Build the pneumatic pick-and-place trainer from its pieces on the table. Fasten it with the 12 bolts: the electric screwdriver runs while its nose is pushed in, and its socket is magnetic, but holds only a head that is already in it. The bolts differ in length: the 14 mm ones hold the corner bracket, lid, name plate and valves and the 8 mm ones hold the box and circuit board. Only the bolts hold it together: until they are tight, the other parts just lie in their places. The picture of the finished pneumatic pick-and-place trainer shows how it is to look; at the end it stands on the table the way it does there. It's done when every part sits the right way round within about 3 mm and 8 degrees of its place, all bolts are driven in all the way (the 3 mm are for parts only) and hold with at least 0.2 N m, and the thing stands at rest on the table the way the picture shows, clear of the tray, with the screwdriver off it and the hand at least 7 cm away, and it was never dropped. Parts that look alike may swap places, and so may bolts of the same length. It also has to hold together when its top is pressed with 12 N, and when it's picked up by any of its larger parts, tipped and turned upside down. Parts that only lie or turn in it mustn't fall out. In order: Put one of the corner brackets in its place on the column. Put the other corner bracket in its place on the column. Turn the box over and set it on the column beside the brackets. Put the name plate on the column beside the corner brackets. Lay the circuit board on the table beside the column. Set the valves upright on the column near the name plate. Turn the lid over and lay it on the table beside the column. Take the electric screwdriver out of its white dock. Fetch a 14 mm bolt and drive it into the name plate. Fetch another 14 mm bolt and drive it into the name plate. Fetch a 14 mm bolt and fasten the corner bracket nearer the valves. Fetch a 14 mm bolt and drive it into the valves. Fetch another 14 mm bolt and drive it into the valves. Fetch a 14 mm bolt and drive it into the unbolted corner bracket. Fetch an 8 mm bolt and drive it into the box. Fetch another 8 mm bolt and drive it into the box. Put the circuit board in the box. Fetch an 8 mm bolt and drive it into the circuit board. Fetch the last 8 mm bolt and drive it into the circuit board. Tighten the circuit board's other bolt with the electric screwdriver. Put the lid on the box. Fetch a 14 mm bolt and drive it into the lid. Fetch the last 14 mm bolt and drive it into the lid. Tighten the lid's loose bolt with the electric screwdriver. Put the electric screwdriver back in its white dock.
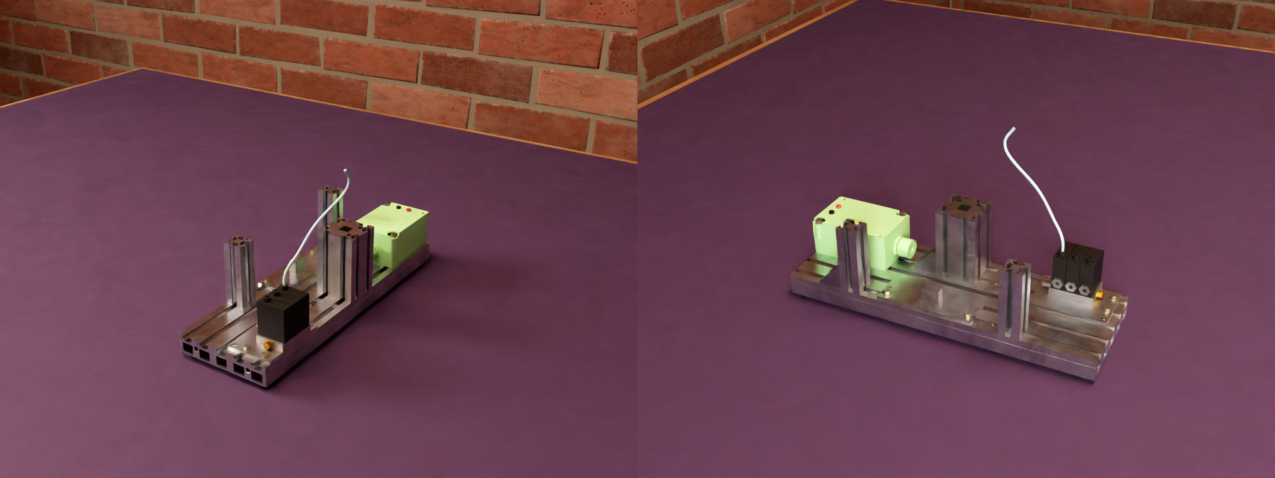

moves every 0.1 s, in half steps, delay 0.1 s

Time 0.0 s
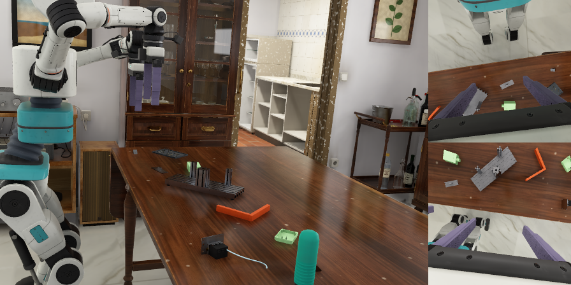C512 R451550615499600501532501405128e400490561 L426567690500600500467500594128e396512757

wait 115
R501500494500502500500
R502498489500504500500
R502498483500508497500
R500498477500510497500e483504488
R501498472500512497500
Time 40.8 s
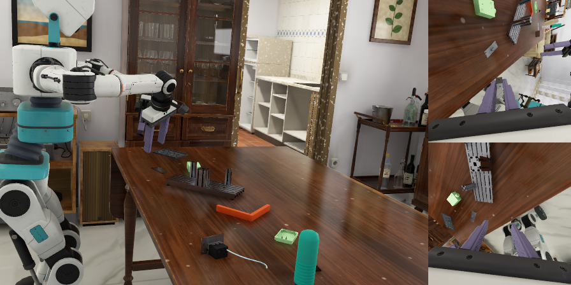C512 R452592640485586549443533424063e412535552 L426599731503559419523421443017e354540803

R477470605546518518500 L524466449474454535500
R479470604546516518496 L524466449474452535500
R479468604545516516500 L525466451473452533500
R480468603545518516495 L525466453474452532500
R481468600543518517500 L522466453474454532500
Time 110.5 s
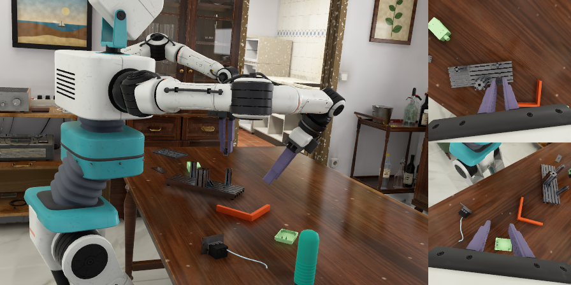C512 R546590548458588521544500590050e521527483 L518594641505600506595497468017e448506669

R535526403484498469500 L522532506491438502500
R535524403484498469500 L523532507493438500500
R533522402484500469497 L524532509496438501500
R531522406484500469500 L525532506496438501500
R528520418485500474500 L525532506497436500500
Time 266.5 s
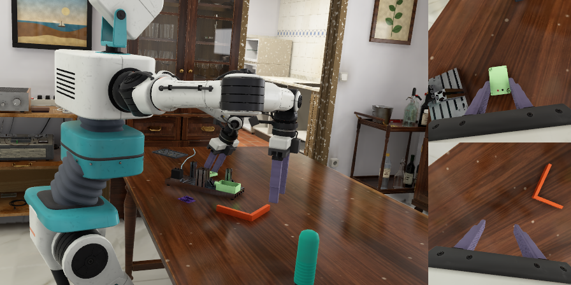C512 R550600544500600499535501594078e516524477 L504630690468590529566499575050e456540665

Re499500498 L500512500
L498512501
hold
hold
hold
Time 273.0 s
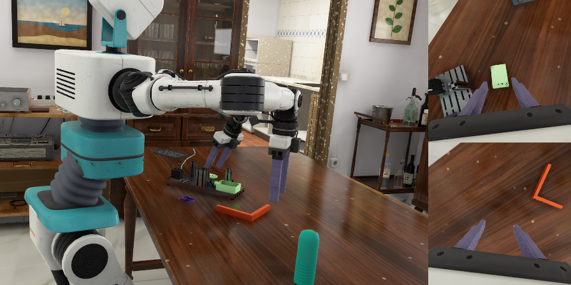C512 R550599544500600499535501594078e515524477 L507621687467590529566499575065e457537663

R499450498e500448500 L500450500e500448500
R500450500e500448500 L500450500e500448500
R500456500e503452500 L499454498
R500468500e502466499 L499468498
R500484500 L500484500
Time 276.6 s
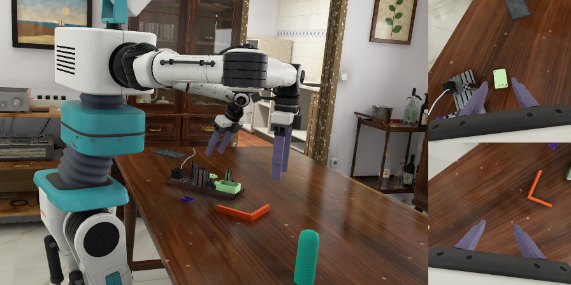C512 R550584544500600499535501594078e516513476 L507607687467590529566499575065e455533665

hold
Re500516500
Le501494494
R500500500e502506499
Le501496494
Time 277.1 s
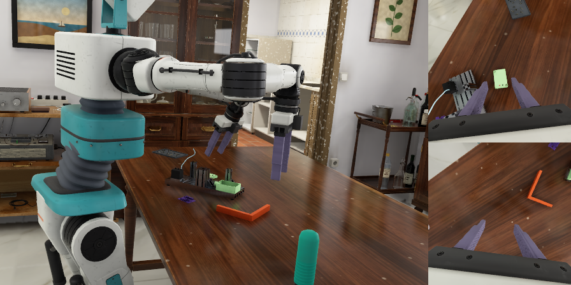C512 R550584543500600499535501594078e516516476 L507607687467590529566500575065e455534666

Re500508500
Le500496497
Re500506500
Le500494497
Re500508500
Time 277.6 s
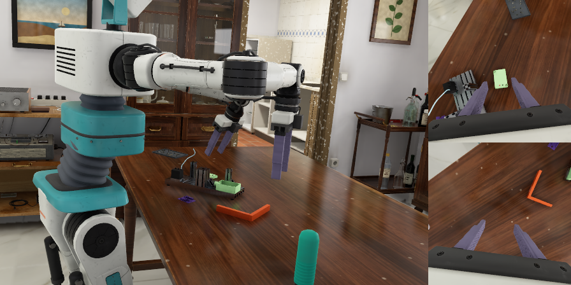C512 R550584544501600499535501594078e516516476 L507606687468590529566499575065e455534665

Le499496498
Re500506500
Le500494497
Re500506500
Le499496498
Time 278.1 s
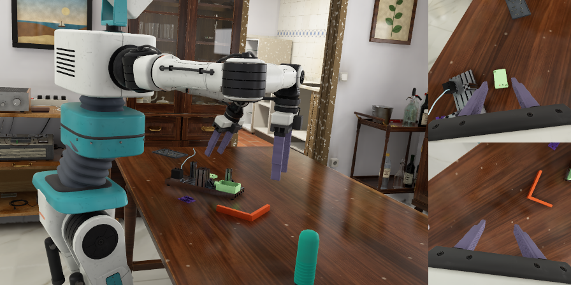C512 R550584544500600499535501594078e516516476 L507607687467590529566500575065e455534665

Re500506500
Le500496497
Re500506500
Le500496500
hold
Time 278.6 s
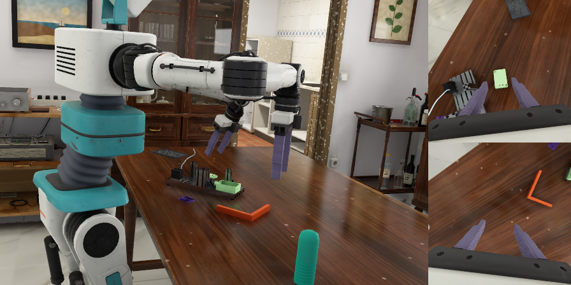C512 R550584544500600499535501594078e516516476 L507607687467590529566500575065e455534665

hold
hold
R500500497500498500500 L498500501500502500500
R500498490500494500500 L491498504499506498500
R500498477500488500503 L479498509496512498500
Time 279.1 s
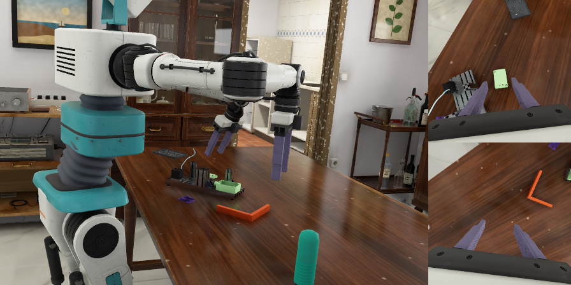C512 R550584543500600499534501594078e515516476 L507607687468590529567499574065e453534668

R500496460500478500500 L461496515492520496500
R499494443500468500496 L443496518490530493500
R500492427500458500500 L428494524487538492500
R500492414500450500494 L416492529484544495500
R500492404500446500500e439502453 L409492529482548496500
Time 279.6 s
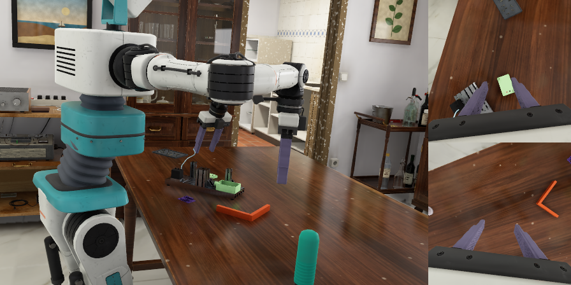C512 R550583528500600500505500600081e504518465 L492605692481594529584500554065e429533692

R499492400500444500489 L405492527481552495500
R498492398497442500500 L405492527481552495500
R498492398497440500500 L403494528480550497500
R499490400498440501500 L403492528482550499500
R499492400498442501497 L402490527483550501500
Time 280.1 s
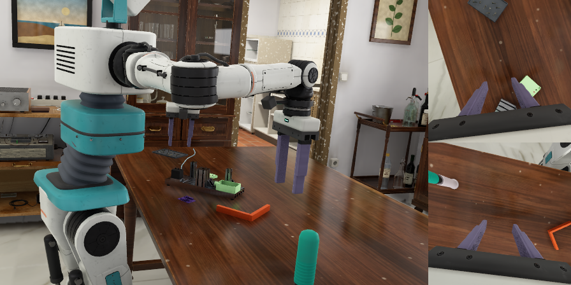C512 R550580501501600500453500588070e487519456 L466603699498598517600501508065e391528704

R499492400498442501507 L402490527481550502500
R499492400499442498500 L407494526482548503500
R499490400499442498500 L420494523485542504500
R499490400498442501500 L438492517490534503500
R499492400498440501500 L458494511491522502500
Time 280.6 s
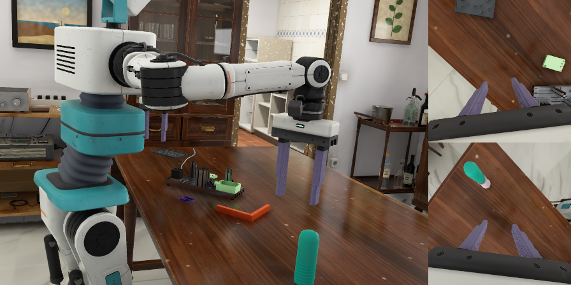C512 R549578473501600501414500550067e477519452 L442600706501600503593500465065e365522700

R499494400497440500497e485502496 L474498505494514502500
R499492403497444500507 L487498502
R498492408498448501500
R499494423498454501500
R501496442497464500500
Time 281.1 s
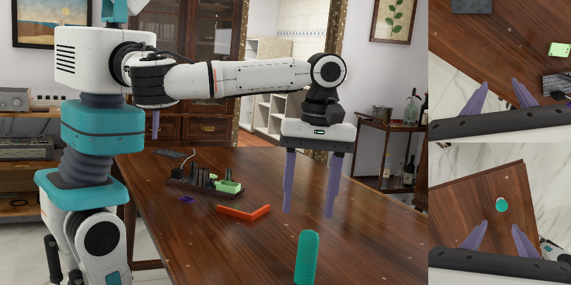C512 R549576449500600501400500505067e475519452 L437600707501600499590499456065e362522700

R501496462497476500500
R500498477499486498500
R500500490
R500500497500498500500
hold
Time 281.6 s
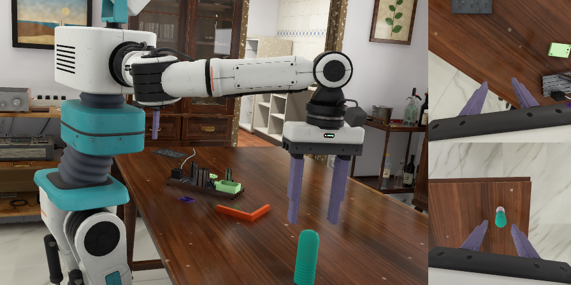C512 R549575439501600501401501484064e475518452 L437600707501600499590499456065e362522700

hold
hold
hold
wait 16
R499506498500500500497
R496514495e497510500
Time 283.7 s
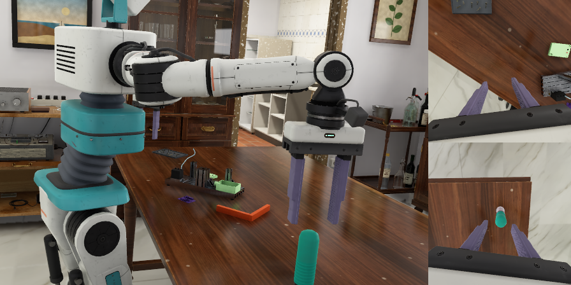C512 R549575439501600501401501484064e475518452 L437600707500600499590499456065e362522700

R495532494500500500490
R496556495500500500495 L500500500
R499576498500500500497
R499586498
R499582498500500500491e501516502
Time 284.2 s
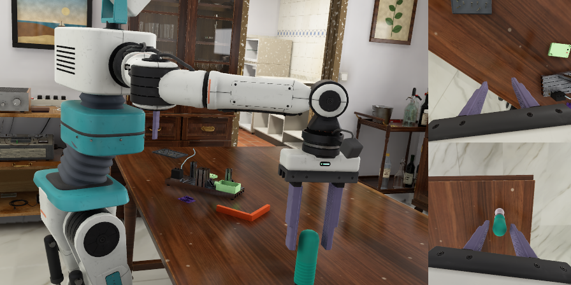C512 R548589438500600501401500484057e474520452 L437600707501600499590499456065e362522700

R500566500
R503548500499500498495
R500532500
R500518500
R500508500
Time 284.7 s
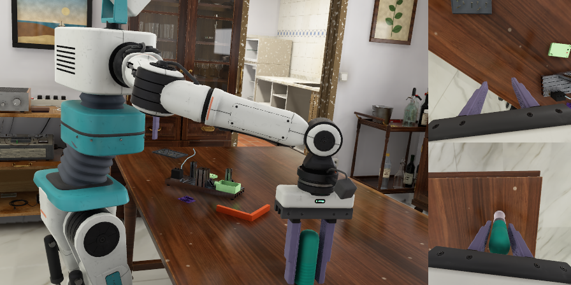C512 R548604438501600500401501484046e476522452 L437600707501600499590499456065e362522700

hold
hold
R500498500500500500460
R500498500500500500460
R500500500500500500460
hold
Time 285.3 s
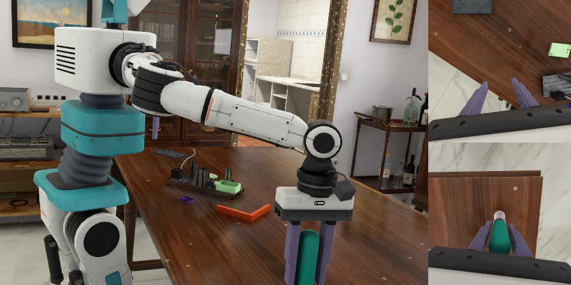C512 R548604438501600500401501484045e476522452 L437600707500600499590499456065e362522700

R500500500500500500464
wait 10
R500498500
R500490500
R500474500
R500454500
R501434502e494496499
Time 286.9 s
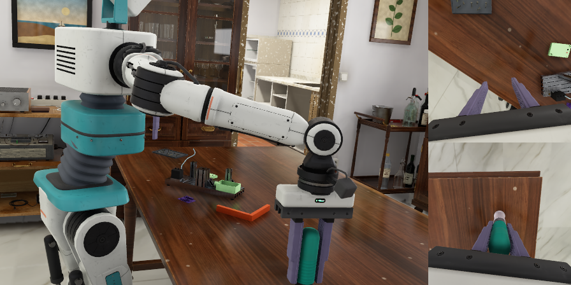C512 R548602438501600500401501484037e475522452 L437600707500600499590499456065e362522700

R500420500 Le500500500
R500418500
R497426500
R498438501
R500458500
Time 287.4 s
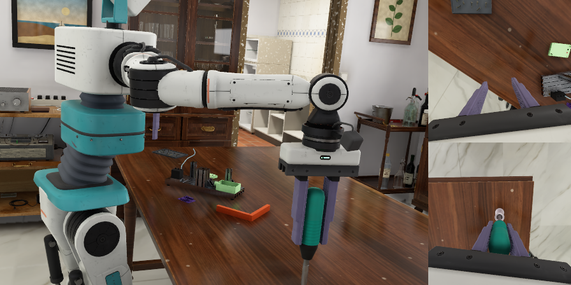C512 R548582438501600500401501484037e474520452 L437600707500600499590499456065e362522700

R500476500
R500488500
hold
hold
hold
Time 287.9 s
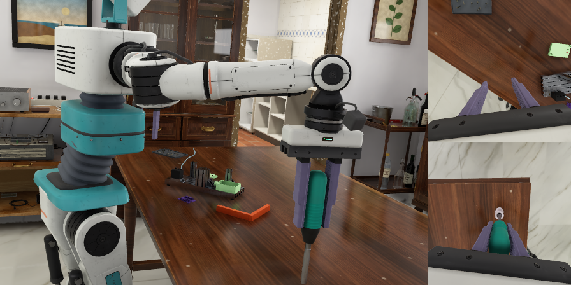C512 R548576437501600500401501484037e475519452 L437600707500600499590499456065e362522700

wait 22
R500498503
R498496511 L500490500
R498496524 L500474500
R498498544 L500450500
R498498567 L501428502
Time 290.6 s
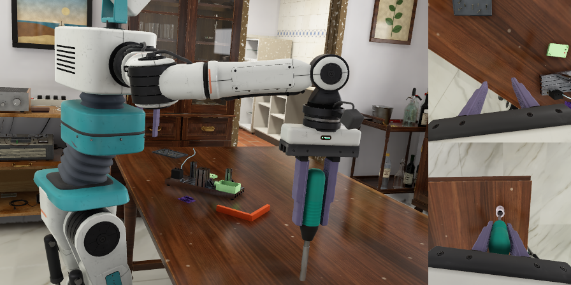C512 R548576441501600500401501484037e474519452 L437596707500600499590499456065e362522699

R497496588 L500418503
R496494601e503506500 L498420501
R499494604 L499440498
R499494604 L499462498
R497496602 L500482500
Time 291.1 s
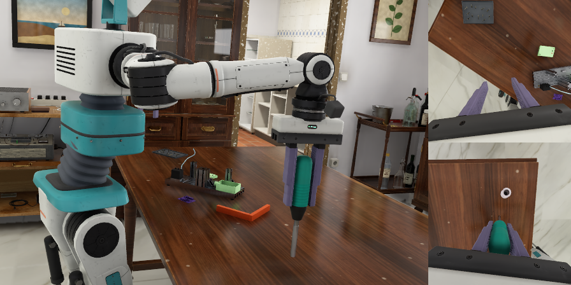C512 R547576467501600500401501484037e474519452 L437576707501600500590499456065e362519700

R497496602e532502509
R497496602 Le500494500
R497496602e542500513
R496498604 L498500501e500496500
R496498601e551500521
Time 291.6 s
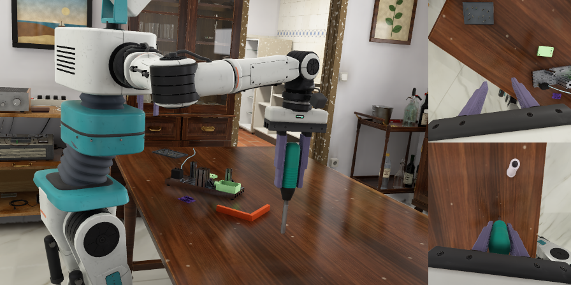C512 R546576495500600500401500484037e483518454 L437575707500600499590499456065e362518700

R496496601
R497496602 L500502500
R499496604
R499496601
R500496593
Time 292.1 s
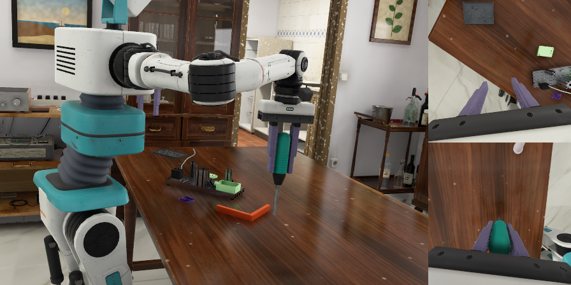C512 R546575526500600500401500484037e504517465 L437575707500600499590499456065e362518700

R499496581
R499496558
R499496536
R501498517
R499498506502500499500
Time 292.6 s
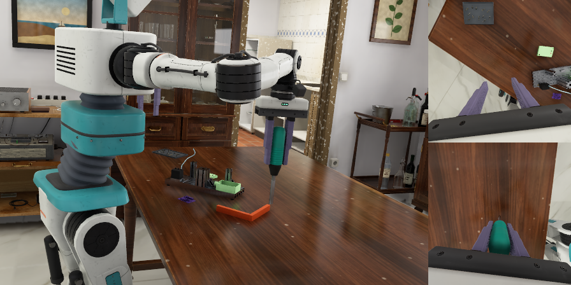C512 R546575540500600500401500484037e513517473 L437575707500600499590499456065e362518700

hold
hold
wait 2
B500500499
R499496496 L503500500 B500500496
R497496490500502500500 L509500498500502500500 B499500490
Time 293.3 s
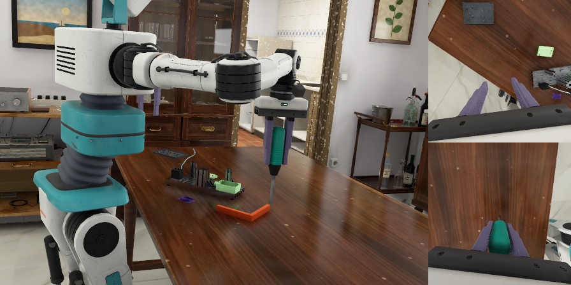C512 R545575539501600501401501484037e513517473 L437575707500600499590499456065e363518700

R497498482500504500500 L518500497500504500500 B499500482
R493498475500506500500 L525498493500506500500 B499500475
R491498472500506500500 L530500493500506500500 B498500469
R491498474500506500500 L528500494500506500500 B497500463
R491498474500506500500 L524500492500506500500 B497500457
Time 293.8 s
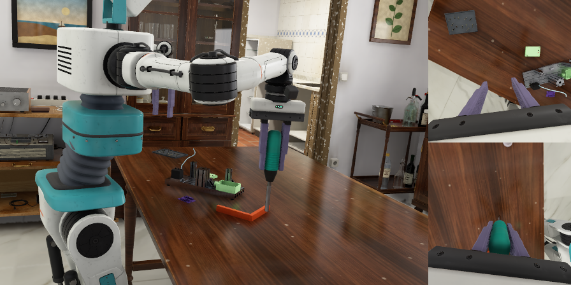C512 R540575522501600500400501497037e500517462 L455575702500600499583499445065e377519704

R489498476501506502500 L523500490502506499500 B497500451
R489498478501504502500 L524500492502506499500e522494503 B497500446
R489498478500504500500 L523498490 B497500441
R487498480498506501500 L520498490500504500500 B496501436
R487498482 L519500488500506500500 B496501432
